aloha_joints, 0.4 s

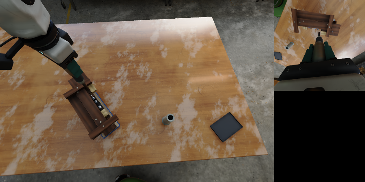R joints -97 74 70 78 -69 -105 39, 623 473 369, 1 0 -100, 23 97 0, 35. Torso joints 571. Base. Head 20 68. Camera 496 215 706, 35 13 -93, 34 -94 0
[-1.700, 1.287, 1.220, 1.356, -1.212, -1.831, 0.674, 0.37, 0.571, 0.000, 0.000, 0.000, 0.349, 1.188]

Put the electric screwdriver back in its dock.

[-1.743, 1.345, 1.364, 1.513, -1.343, -1.755, 0.797, 0.01, 0.571, 0.000, 0.000, 0.000, 0.349, 1.188]
